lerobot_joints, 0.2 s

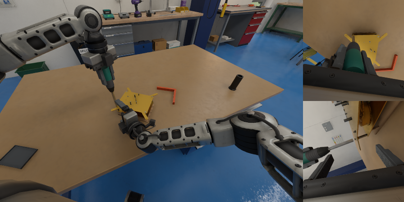R joints 66 -3 -116 88 -31 -49 -154, 409 236 98, 60 78 -18, -17 -9 -98, 107. L joints 87 55 -75 95 90 -102 112, 465 291 231, 0 0 -100, 95 -30 0, 34. Torso joints 389. Base. Head 14 45. Camera 119 19 504, 69 17 -71, 24 -97 0
{"right_j1.pos": 66.4, "right_j2.pos": -3.5, "right_j3.pos": -115.6, "right_j4.pos": 87.7, "right_j5.pos": -31.4, "right_j6.pos": -48.7, "right_j7.pos": -153.6, "right_grip.pos": 97, "left_j1.pos": 87.1, "left_j2.pos": 55.3, "left_j3.pos": -75.4, "left_j4.pos": 95.3, "left_j5.pos": 89.6, "left_j6.pos": -102.0, "left_j7.pos": 112.4, "left_grip.pos": 31, "t1.pos": 388.6, "forward.pos": 0.0, "left.pos": 0.0, "turn_left.pos": 0.0, "pan.pos": 13.7, "tilt.pos": 45.0}

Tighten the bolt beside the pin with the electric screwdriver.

{"right_j1.pos": 66.4, "right_j2.pos": -3.4, "right_j3.pos": -115.6, "right_j4.pos": 87.7, "right_j5.pos": -31.4, "right_j6.pos": -48.7, "right_j7.pos": -153.5, "right_grip.pos": 97, "left_j1.pos": 86.6, "left_j2.pos": 55.3, "left_j3.pos": -75.4, "left_j4.pos": 95.5, "left_j5.pos": 89.3, "left_j6.pos": -101.3, "left_j7.pos": 112.6, "left_grip.pos": 0, "t1.pos": 388.7, "forward.pos": 0.1, "left.pos": -0.1, "turn_left.pos": 0.0, "pan.pos": 13.7, "tilt.pos": 45.0}
